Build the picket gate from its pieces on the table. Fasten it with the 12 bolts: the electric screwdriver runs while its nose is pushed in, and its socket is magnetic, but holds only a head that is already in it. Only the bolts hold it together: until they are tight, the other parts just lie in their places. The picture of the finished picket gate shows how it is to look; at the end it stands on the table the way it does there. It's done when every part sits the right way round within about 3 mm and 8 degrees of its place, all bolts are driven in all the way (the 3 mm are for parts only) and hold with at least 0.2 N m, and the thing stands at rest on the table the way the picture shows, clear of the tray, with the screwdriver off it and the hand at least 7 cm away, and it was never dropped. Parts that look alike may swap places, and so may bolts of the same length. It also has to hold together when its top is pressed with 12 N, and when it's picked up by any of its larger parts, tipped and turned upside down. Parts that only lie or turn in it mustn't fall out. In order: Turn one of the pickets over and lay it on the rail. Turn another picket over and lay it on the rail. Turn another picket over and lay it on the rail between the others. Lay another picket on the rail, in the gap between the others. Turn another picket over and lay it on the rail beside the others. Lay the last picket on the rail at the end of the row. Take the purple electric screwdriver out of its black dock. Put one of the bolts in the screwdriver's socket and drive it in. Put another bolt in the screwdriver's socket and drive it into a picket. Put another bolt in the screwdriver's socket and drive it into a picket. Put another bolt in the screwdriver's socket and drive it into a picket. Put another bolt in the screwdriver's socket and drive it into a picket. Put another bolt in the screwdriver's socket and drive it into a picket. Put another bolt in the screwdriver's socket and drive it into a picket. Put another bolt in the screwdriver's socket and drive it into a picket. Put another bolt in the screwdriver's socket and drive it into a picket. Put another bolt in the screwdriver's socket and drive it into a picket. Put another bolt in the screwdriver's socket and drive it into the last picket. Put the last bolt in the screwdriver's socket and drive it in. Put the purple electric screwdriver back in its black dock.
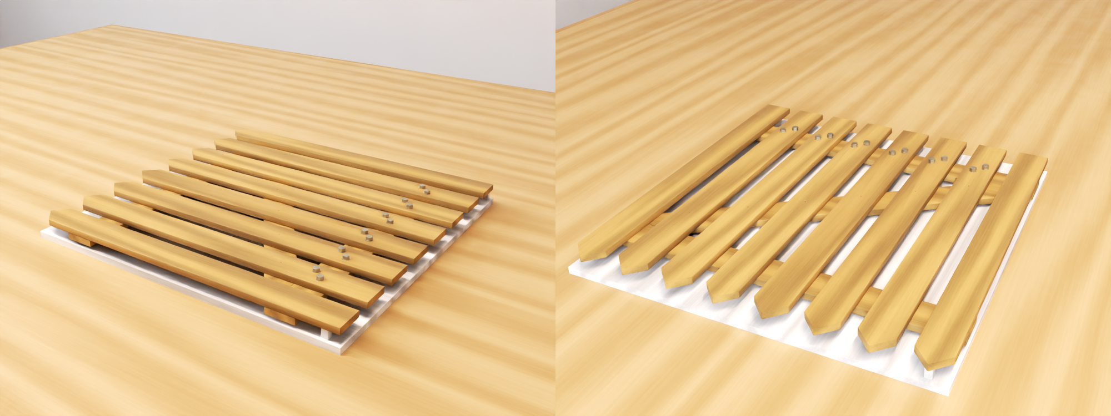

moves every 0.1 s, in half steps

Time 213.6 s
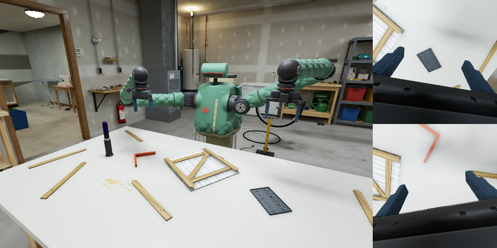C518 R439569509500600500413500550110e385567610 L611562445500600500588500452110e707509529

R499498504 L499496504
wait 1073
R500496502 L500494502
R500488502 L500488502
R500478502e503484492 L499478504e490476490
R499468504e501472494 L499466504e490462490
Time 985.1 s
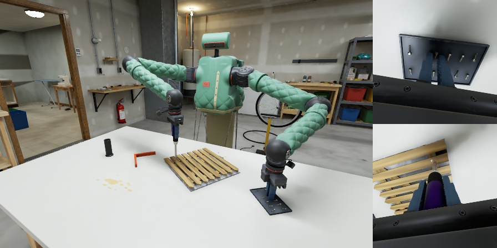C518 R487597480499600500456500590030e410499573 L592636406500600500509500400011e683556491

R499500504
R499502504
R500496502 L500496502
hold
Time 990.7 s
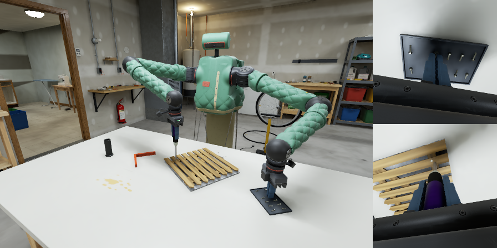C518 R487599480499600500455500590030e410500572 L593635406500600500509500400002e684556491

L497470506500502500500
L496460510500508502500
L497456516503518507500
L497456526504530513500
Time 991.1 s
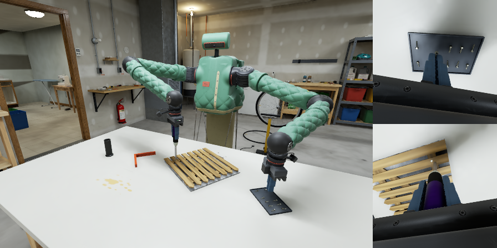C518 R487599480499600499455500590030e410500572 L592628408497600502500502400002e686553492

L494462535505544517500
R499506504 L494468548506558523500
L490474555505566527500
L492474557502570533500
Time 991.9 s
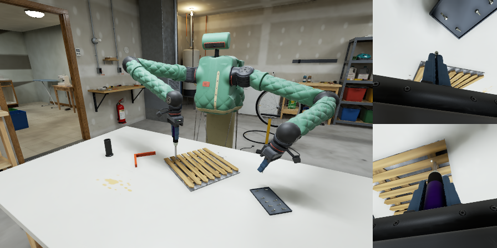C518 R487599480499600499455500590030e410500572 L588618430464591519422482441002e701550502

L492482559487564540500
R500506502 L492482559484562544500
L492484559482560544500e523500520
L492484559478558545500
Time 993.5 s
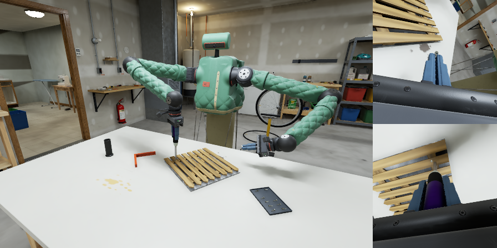C518 R487599480499600500455500590030e410501572 L582611478417531546522442579002e722549524

L494504556455518557500
L495504554455514557500
L496504548461510550500
R499502504 L497502538469508539500e495532507
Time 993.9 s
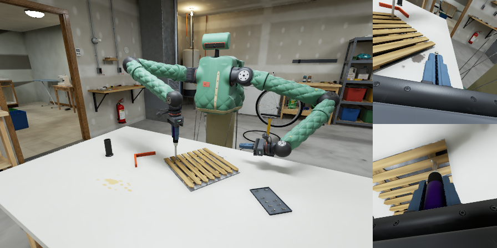C518 R487599480499600500455500590030e410501572 L581613490413510548547487587002e723554528

R499500504 L497500526477506526500
R499498504 L498498514487502514500
R499498504500498500500
R499496504 L501496504500500502500
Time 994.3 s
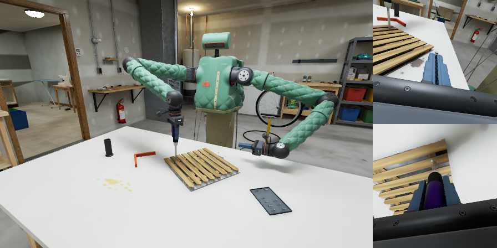C518 R487599480499600499455500589030e410500572 L581614492413506549549498587002e723556529

R499496504500496500500
R499494504 L499496504
R500490502500496500500
R500488502502496498500
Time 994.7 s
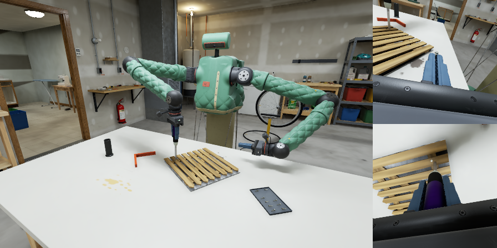C518 R487598480499600500452500588030e410500573 L581613493413505549549498587002e724556529

R500486502
R499488504500498500500
hold
hold
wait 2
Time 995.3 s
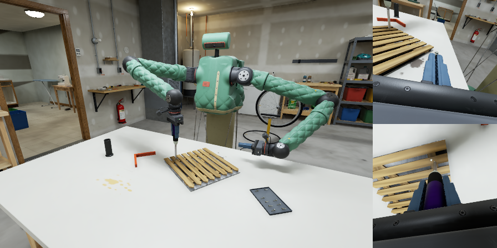C518 R487597480499600500451500587030e410500573 L581613493413506549549498587002e724555529

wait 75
R500494502
R500490502
R503484505
R515474505
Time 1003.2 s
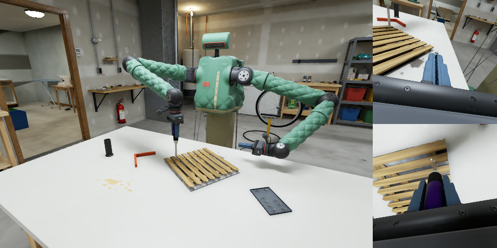C518 R488596480499600500451500587030e410499573 L581613493413506549549498587002e724555529

R530464505
R552454507
R569448510500502500500e536476468
R583446512
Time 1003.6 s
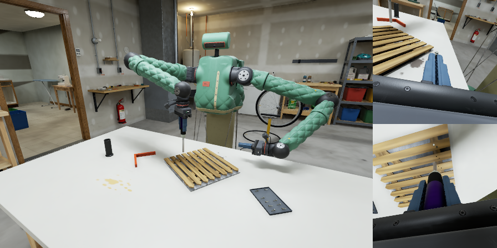C518 R500586482499600500452500588030e415494569 L581613493413505549549498587002e724555529

R587448513
R593452514e554478459
R593454514500502500500
R597458515
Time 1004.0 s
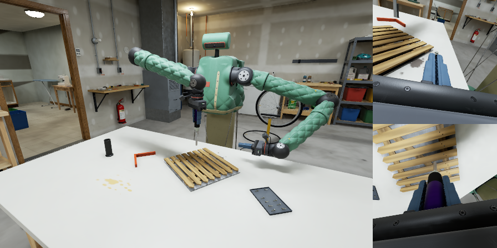C518 R520577484499600500453499588030e424487563 L581613493413505549549498587002e724556529

R599462515
R601466516498502498500
R601470514e571488455
R603474514
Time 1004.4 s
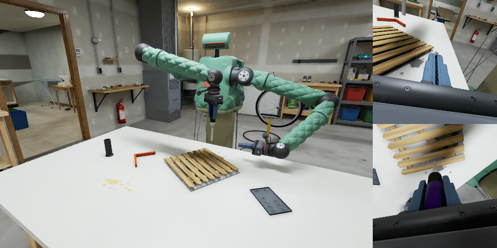C518 R539571486500600500454500589030e437483555 L581613493413505549549498587002e724556529

R601478514
R605484514500502500500
R605488514e586500452
R597496513
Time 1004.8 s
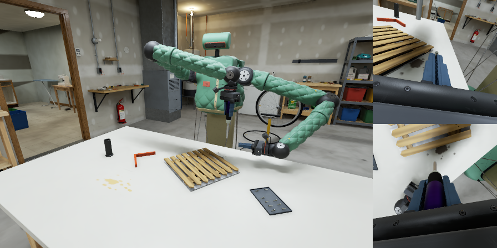C518 R561569489499600500455500589030e453481546 L581613493413505549549498587002e723556529

R591502512
R573512513
R551512511500502498500
R527512507
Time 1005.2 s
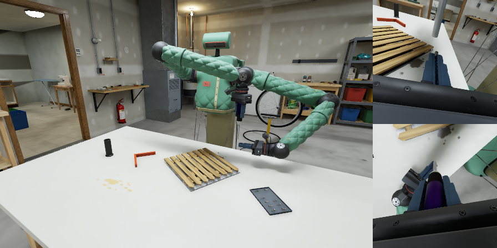C518 R578572491500600500455500589030e465482540 L581613493413505549549498587002e723556529

R511508504
hold
R499498504
hold
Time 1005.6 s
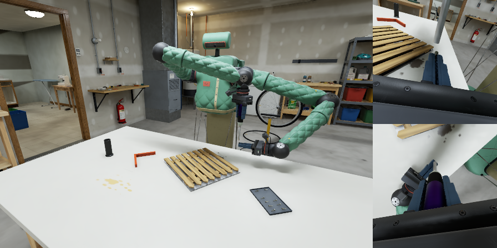C518 R579573491500600500455500590030e467483539 L581613493413506549549498587002e723555529

hold
hold
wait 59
R502498502
R503502505
